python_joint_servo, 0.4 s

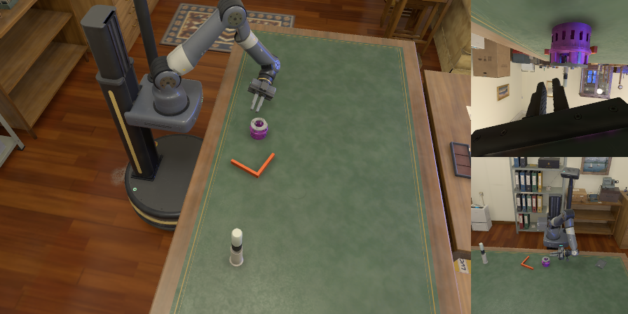R joints -26 55 88 -52 95 130, 438 -10 102, -16 -94 -30, 94 -5 -33, 13. Torso joints 430. Base. Camera 552 -1080 1205, -11 58 -80, 98 19 0
arm.servo_j([-0.452, 0.962, 1.538, -0.902, 1.659, 2.277])
arm.gripper.move(0.013)
torso.move(0.430)
base.move(0.000, 0.000, 0.000)

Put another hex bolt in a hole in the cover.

arm.servo_j([-0.555, 0.903, 1.523, -0.803, 1.607, 1.774])
